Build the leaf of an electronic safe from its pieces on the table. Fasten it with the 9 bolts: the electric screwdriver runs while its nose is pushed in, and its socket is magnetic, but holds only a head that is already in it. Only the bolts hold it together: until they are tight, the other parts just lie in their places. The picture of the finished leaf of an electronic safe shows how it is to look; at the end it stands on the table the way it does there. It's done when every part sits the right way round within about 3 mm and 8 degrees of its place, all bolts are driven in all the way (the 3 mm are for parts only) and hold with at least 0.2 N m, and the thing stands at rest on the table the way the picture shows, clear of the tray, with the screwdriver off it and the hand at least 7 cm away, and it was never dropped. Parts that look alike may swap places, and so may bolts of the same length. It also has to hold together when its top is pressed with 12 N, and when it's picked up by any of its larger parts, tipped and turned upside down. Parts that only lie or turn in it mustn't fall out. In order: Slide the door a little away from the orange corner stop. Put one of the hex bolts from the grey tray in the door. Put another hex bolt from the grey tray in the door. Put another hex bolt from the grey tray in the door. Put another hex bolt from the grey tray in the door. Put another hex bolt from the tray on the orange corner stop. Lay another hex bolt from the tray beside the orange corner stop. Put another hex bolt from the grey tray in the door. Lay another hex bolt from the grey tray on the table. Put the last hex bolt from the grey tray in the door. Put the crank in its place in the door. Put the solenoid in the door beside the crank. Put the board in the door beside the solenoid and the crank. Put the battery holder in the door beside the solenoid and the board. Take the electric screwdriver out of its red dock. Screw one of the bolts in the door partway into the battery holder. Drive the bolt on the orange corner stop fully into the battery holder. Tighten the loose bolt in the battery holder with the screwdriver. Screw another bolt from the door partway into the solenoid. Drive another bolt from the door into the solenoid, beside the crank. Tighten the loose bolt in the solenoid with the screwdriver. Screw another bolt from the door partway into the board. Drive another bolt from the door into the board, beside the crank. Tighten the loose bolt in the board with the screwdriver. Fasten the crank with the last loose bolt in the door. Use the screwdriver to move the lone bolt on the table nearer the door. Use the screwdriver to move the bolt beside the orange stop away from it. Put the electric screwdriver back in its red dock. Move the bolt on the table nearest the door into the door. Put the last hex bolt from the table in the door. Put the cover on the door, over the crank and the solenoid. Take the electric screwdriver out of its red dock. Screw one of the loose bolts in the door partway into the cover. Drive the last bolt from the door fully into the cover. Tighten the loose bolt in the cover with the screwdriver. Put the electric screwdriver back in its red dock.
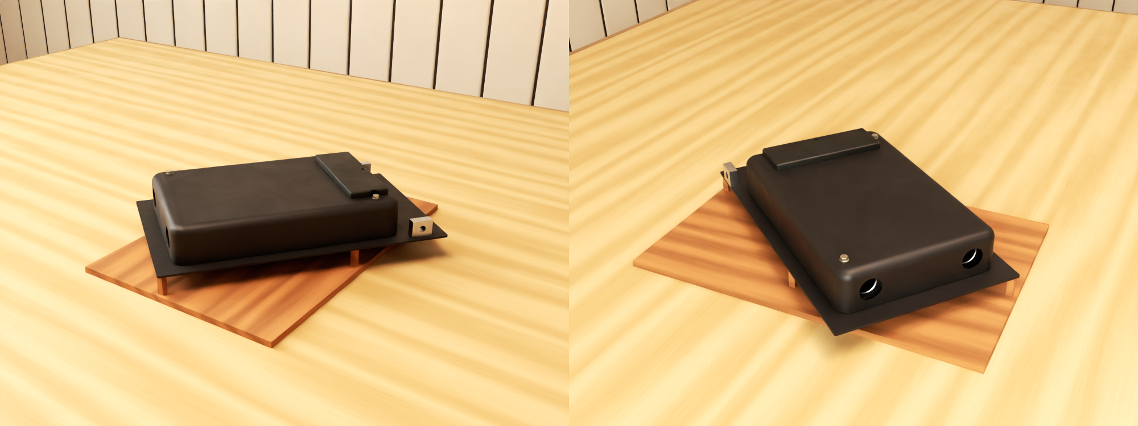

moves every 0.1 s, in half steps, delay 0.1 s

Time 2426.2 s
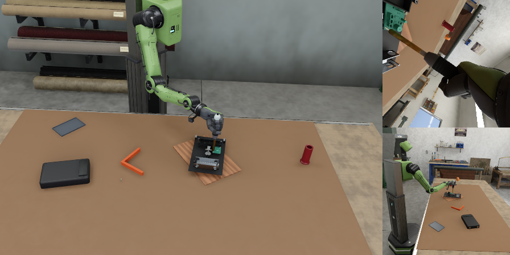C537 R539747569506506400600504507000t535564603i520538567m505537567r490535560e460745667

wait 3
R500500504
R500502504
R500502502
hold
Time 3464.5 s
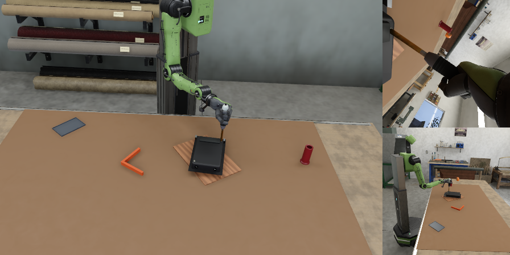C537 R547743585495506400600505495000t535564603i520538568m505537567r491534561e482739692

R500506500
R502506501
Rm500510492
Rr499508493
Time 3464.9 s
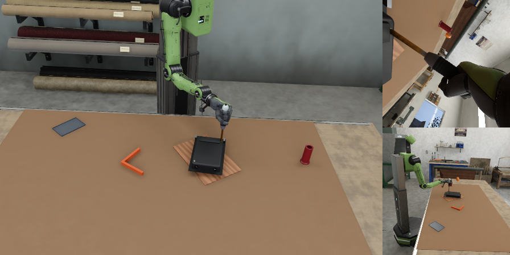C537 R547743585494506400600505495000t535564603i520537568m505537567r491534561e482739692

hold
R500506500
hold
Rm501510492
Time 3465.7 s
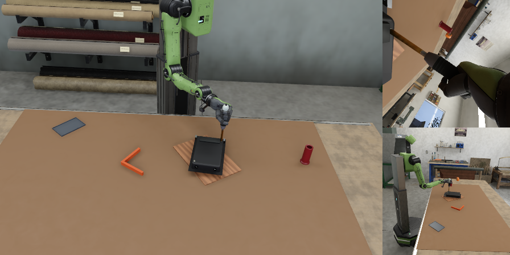C537 R547744585494506400600505495000t535564603i520537568m506537567r490534561e482739692

hold
Rm500510492
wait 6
Rm499510492
hold
hold
hold
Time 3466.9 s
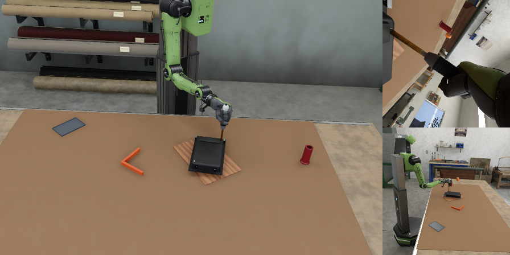C537 R547744585494506400600505495000t535564603i520537568m505537567r491534561e482739692

hold
R498508499i502507490m500510492
hold
hold
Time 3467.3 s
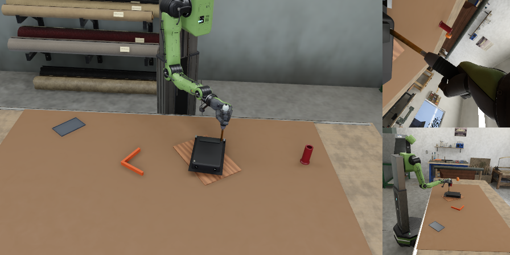C537 R547744585494506400600505495000t535564603i520537568m505537567r491534561e482739692

R501508498
R501508498
R498508499
Ri501507491
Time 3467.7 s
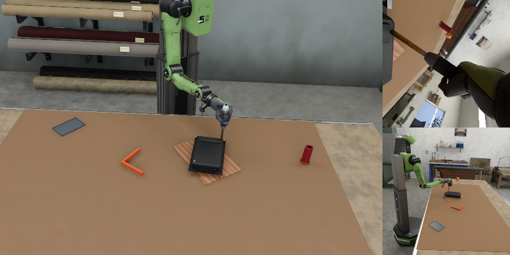C537 R548744585494507400600505495000t535564603i520537568m505537567r491534561e482739692

Rm501510492
R499506498
Ri500507490
hold
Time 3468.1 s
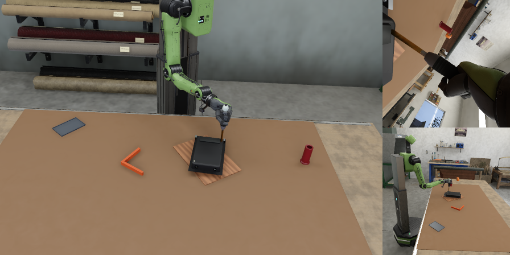C537 R547744585494507400600505495000t535564603i520538568m506537567r491534561e482739692

hold
hold
Rr499508493
R499508498m499510492
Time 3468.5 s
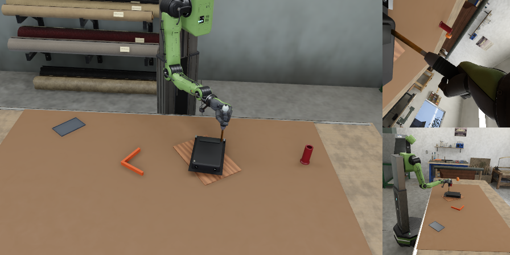C537 R547744585494507400600505495000t535564603i520538568m506537567r491534561e482739692

hold
hold
R499508498
hold
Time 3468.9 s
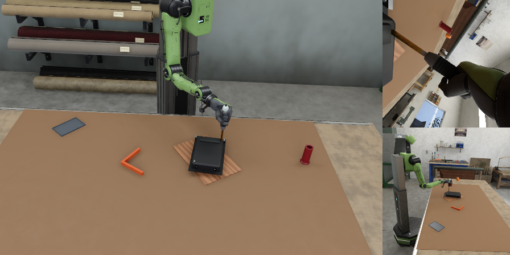C537 R547744585494507400600505495000t535564603i520538568m505537567r490534561e482739692

Ri501507490
R498510499
hold
Rm500509491
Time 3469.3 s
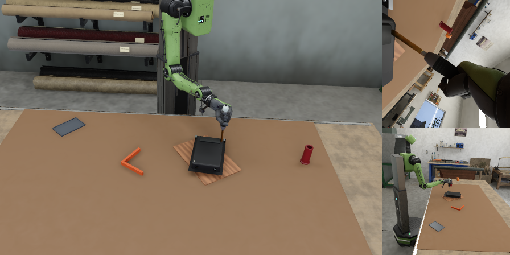C537 R547745585495507400600505495000t535564603i520538568m505537568r490534562e482739692

hold
R496508493
hold
hold
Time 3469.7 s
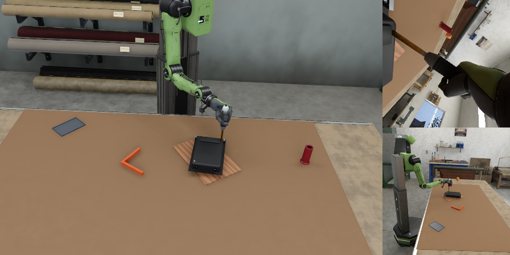C537 R547745585495507400600505495000t535564603i520538568m505537567r490534562e482739692

Rm501509491
hold
R499508498
hold
hold
hold
hold
hold
Rm500510492
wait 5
Ri502507490m499510491
hold
hold
R498504499i501507490
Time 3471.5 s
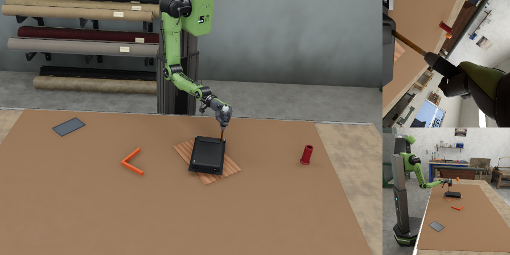C537 R547745585494507400600505495000t535564603i520538568m505537567r490534561e482739692

R498500501
R499498502
R499496502m500510492
R499494502
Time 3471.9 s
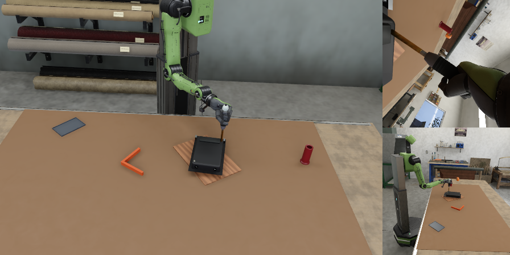C537 R547744585495507400600505495000t535564603i520538568m505537567r490534561e482739692

R499492502
R499490502
R499488502
Ri500507490r500507492
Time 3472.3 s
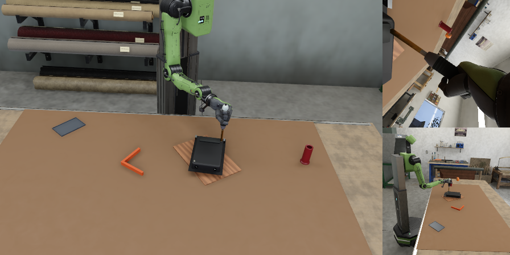C537 R547743585495506400600505495000t535564603i520538568m505537567r491534561e482739692

R501496502
R501498502
hold
hold
Rm500510491
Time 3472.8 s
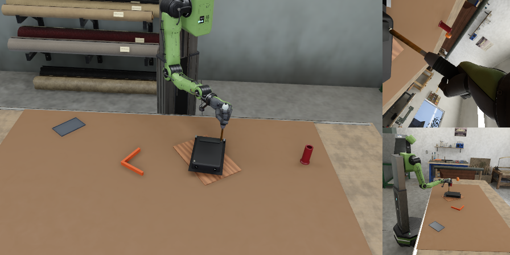C537 R547742585495506400600505495000t535564603i520538568m505537567r491534561e481739692

Rr499508493
hold
hold
Ri501507490
hold
Rm500510492
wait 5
R501492502
R503486503
R503482503501500498500
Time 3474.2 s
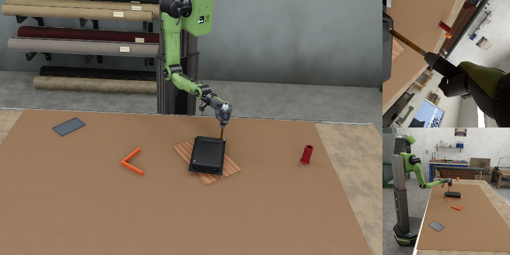C537 R547742585495506400600505495000t535564603i520538568m505537567r491534561e481739692

R503486503
R501492502
R501496502
Rr499508494
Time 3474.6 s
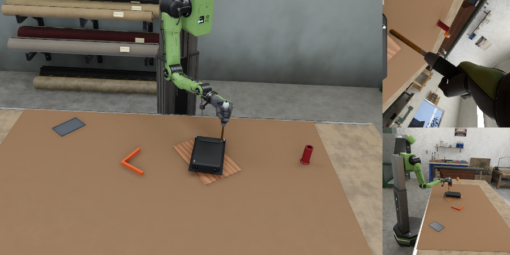C537 R548740586495506400600505495000t535564603i520538568m505537567r491534561e482739692

hold
hold
hold
hold
hold
hold
hold
Rr500508493
hold
hold
hold
hold
hold
Rr499507493
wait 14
Rr500507492
hold
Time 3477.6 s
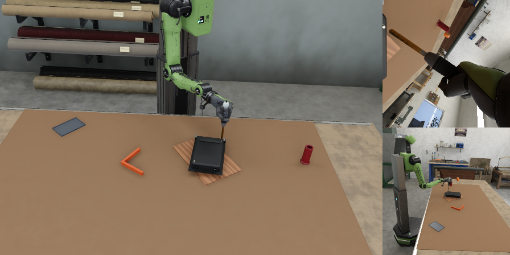C537 R548739586495506400600505495000t535564603i520538568m505537567r491534561e482739692

hold
hold
hold
Rr499508493
hold
hold
Ri500507489
hold
hold
hold
hold
hold
Ri501507490
hold
hold
hold
hold
hold
hold
Rr499508494
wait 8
Rr500508493
hold
hold
hold
hold
hold
Ri501507490
Rr499507493
hold
hold
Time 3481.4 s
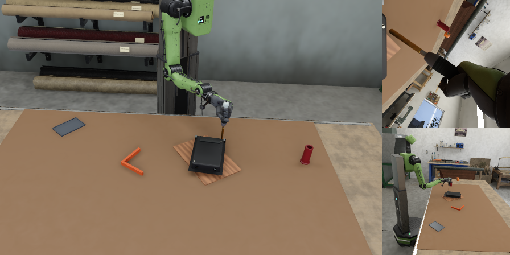C537 R548739586495506400600505495000t535564603i520538568m505537567r491534561e482739692

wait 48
Rr500508493
Ri500507491
hold
hold
hold
hold
Ri501507490
hold
hold
hold
hold
hold
hold
hold
hold
Rr499507492
hold
hold
hold
hold
hold
Rr499508493
hold
hold
hold
hold
hold
hold
hold
hold
hold
Ri501507490
hold
hold
hold
hold
Rm499510492
hold
hold
hold
hold
Rm500510492r500508493
hold
hold
hold
hold
R493494488501502502500
R482490466501504504500
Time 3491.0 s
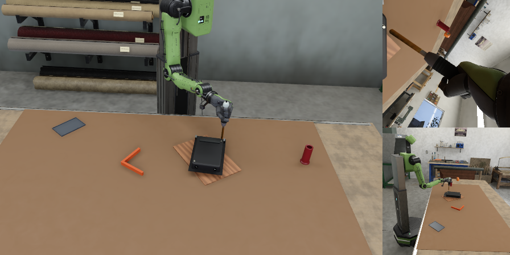C537 R548740586495506400600505495000t535564603i520538568m505537567r491534561e482739692

R468482442500506506500m500510491
R458478426502508509500
R449468420502510509500
R443464422500512506500r499508493
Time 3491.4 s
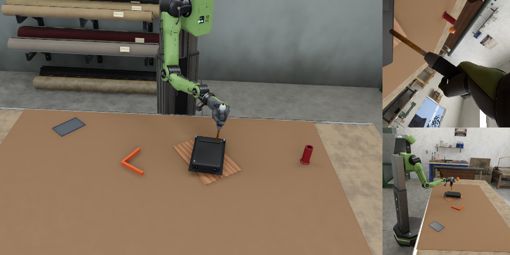C537 R539735571489505401599511489000t535564603i520538568m505537567r491534561e478735680

R440460425500512506500
R442458426500514506500
R441454428501514504500
R438452433501514502500
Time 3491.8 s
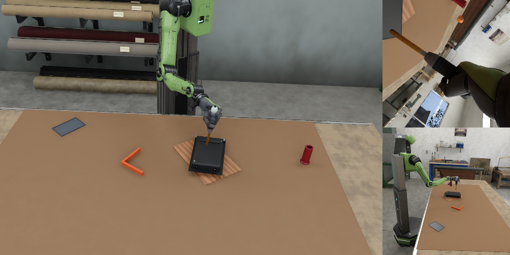C537 R526727555479504402597515480000t535564603i520538568m505537567r491534561e474728667

R433448436501516502500
R428448439501516502500m501510492
R427444441499516502500
R426444444499516502500
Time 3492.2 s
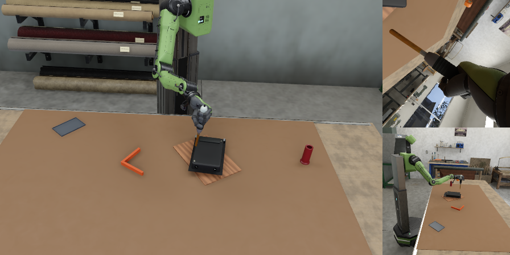C537 R511716542468503405594516469000t535564603i520538568m506537567r491534561e469720658

R425442448500516500500
R422442454500518500500m500510492
R420442459501518498500
R421442462501518498500i501507489m499510492
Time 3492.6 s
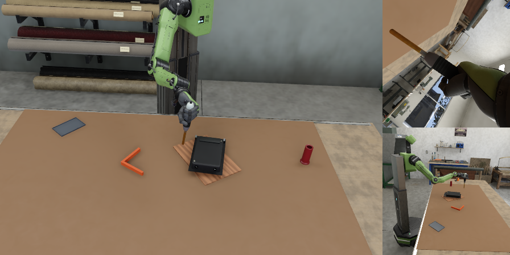C537 R496706533458502409590516459000t535564603i520538568m506537567r491534561e466714652

R423442464501518496500
R422440468499518496500
R418440473499518496500
R413440478499518496500
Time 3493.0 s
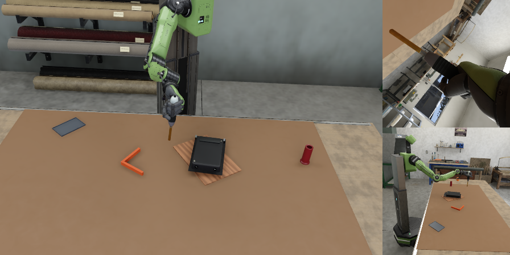C537 R479694525447503415584514448000t535564603i520538568m505537567r491534561e461705646

R412442482499518496500
R411444486499518496500
R413442491498518493500
R418440496498518491500
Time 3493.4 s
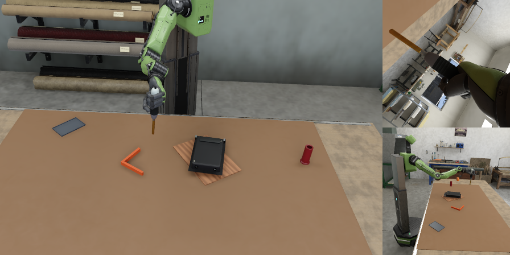C537 R460683522437503423577510437000t535564603i520538568m505537567r491534561e456697642

R425446500498516493500i500507490
R435452501500514494500
R456466502499510496500
R481482501
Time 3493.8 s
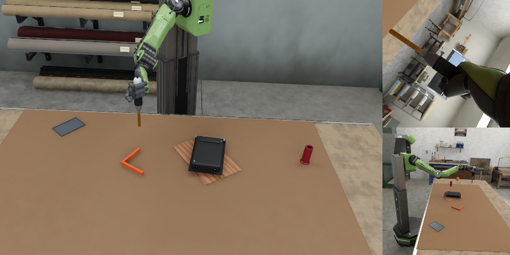C537 R445672521429505430570506429000t535564603i520538568m505537567r491534561e451690640

hold
hold
Rm500510491
R501498502
R501498502501500498500i501507490 B500500502
